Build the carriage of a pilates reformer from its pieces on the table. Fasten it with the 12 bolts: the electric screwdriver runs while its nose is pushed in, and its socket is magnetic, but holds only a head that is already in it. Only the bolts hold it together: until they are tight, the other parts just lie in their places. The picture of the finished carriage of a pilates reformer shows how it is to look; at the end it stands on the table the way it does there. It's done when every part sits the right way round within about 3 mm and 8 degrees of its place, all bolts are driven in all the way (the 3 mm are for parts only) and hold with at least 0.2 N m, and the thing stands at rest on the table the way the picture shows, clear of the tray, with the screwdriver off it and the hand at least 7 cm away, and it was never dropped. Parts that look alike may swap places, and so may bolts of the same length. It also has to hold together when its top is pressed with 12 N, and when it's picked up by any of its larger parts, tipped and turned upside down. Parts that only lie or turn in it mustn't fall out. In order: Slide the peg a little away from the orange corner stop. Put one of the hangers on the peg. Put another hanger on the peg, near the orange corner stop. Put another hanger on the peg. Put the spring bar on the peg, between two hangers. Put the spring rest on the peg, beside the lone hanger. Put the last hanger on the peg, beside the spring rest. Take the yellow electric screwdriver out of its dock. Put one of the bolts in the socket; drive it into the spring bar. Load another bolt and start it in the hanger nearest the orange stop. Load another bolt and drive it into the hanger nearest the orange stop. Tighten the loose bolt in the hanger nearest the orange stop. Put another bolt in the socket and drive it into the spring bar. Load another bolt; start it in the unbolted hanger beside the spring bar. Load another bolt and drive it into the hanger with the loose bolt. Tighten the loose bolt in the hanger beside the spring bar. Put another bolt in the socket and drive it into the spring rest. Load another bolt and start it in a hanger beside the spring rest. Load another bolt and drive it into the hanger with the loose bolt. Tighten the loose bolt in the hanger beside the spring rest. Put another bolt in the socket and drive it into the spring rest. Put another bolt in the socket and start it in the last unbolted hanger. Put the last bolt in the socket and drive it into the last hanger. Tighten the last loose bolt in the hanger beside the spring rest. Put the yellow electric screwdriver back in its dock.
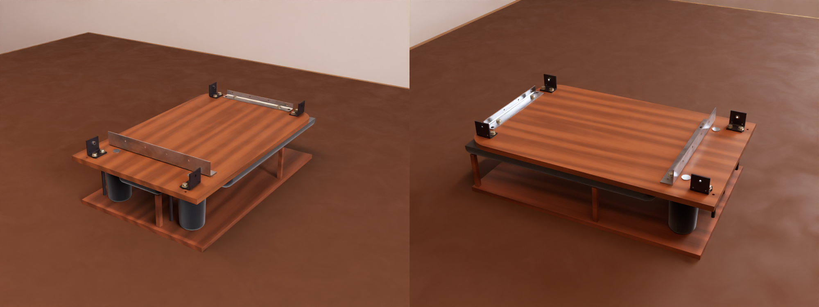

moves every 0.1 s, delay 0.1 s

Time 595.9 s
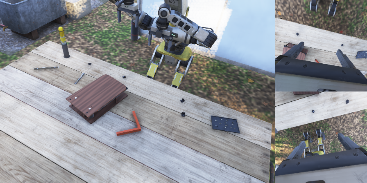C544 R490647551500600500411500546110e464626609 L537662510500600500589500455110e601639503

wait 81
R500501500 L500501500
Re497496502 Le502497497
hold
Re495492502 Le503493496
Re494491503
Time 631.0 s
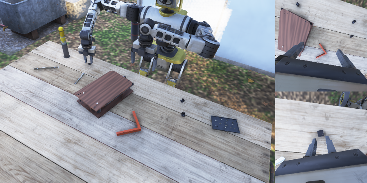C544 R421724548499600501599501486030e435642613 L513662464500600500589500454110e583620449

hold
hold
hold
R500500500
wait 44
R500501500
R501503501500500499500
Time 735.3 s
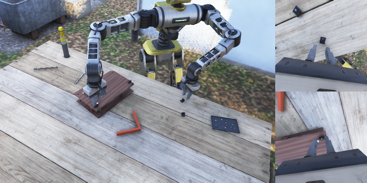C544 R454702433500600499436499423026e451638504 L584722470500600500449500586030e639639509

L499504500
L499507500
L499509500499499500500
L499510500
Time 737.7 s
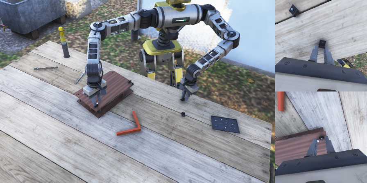C544 R454702433500600499436499423026e451637504 L583724470499600499448500586020e638641509

L498484500
L499487500
L500491500
L501495499
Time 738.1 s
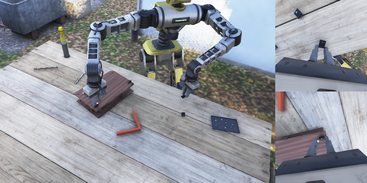C544 R454702433500600499436499423026e451638504 L583719470499600499448500586020e639637509

hold
L500500500
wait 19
R502500501500499500500 L501498500500500501500
R507498502500493499500 L503491501497501506500
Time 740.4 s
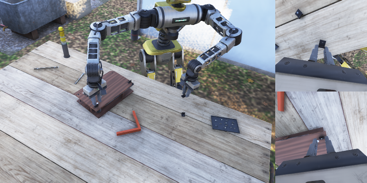C544 R454702433500600499436499423026e451637504 L583718470499600499448500586020e639637509

R514496504501486498500 L506482502494502513500
R522493505501478497500 L509471502490504520500
R528491507500471496500 L511463501487505525500
R530490509499469496500 L513458502485505527500
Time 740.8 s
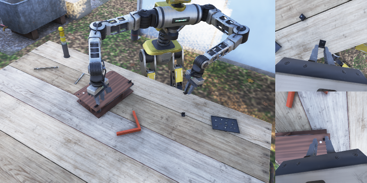C544 R462700434503600501458502409026e450637505 L586708471476596488452499588020e660634518

R529490510499470496500 L513457503484505527500
R529491509499470495500 L513457504484505526500
R529491507499469495500 L512459503485504526500e536514545
R530491506498469495500e501497498 L506466500486504524500
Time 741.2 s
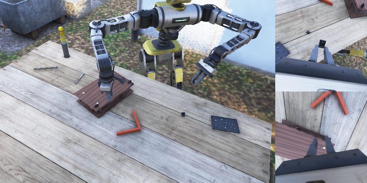C544 R475696438509600502504502400026e449637506 L592689472440574470458504591020e680639539

R531491507497470495500 L498477496487503520500
R531492508497470495500 L490495493492501511500
R531493509497470495500 L485508492
R530492509496470494500 L489507494
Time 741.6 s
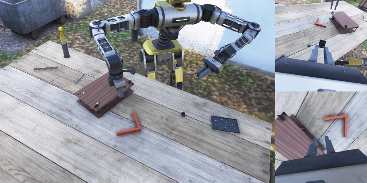C544 R488692442515599504548496413026e450636505 L590682470424553462460509591020e681645542

R529492510496470494500
R531492509495470494500
R531493507495470494500
R531492506495471494500 L500501500
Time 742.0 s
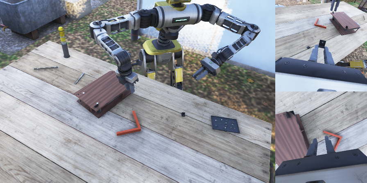C544 R502689446522597505581485444026e451636503 L588683469425553462460508591020e681645541

R531490506494471494504
R531489506493470494500
R531490507493471494497
R531491508492471493500e506497492
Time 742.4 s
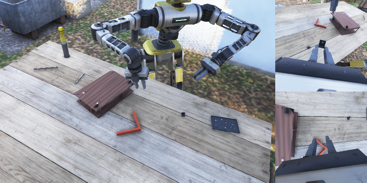C544 R514685448527596507595475481030e454636500 L588684469425553462460508591020e681645541

R531491508492471493500
R530491508491471493500
R530493509491471493500
R531493508491472493500
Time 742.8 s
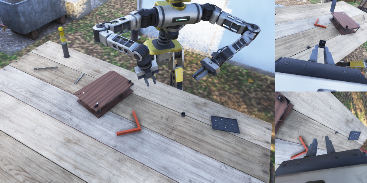C544 R527681452533594508590466527027e457636496 L588684469425553462460508591020e681645541

R532492507490472493504
R530492508490472493500e510498490
R529492510490472492497 Le500503500
R529491510489472492500e510500490
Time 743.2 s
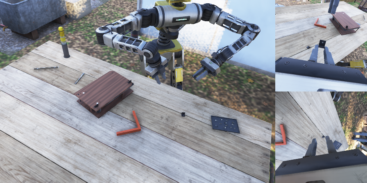C544 R541677455538592510566465567031e462636491 L588684469425553462460508591020e681644541

R529491509488473492500
R530489508488473492500
R531492509488473492500
R532491509487473492500
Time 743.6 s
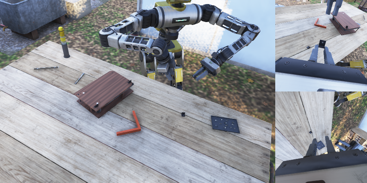C544 R554673460544589512528474592028e467636487 L588683469425553462460508591020e681646541

R531490509487473492500
R531490509487474492500
R530491507486475492504
R528496507487478492500
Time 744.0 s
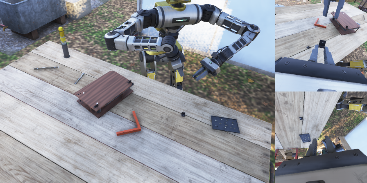C544 R570669464550585514481495598028e477638480 L588684469425554462460508591020e681646541

R525503506490482494497
R520513505495490497500e512504494
R516519503
R511517503
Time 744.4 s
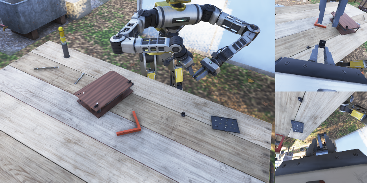C544 R580672467553584515460509591029e483640477 L588684469425554462460508591020e681646541

R507512503
R503507502
hold
hold
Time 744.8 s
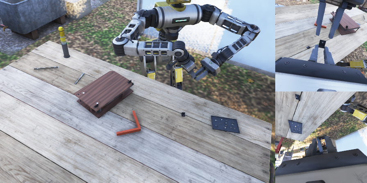C544 R582676468553584515460509591029e484642477 L588684469425553462460508591020e681646541

hold
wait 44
R501501500
R502504500500500499500
R503506500
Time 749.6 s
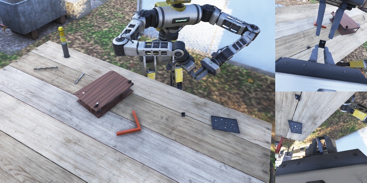C544 R583677468553583515460509591029e484642477 L588684469425553462460508591020e681646541

R504506500
R504505501500499500500
R503505502
R503506501
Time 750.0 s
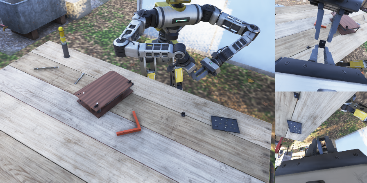C544 R584679468553583516460509591029e485643476 L588684469425553462460508591020e681646541

R503505501
R502503501
R501502501
hold
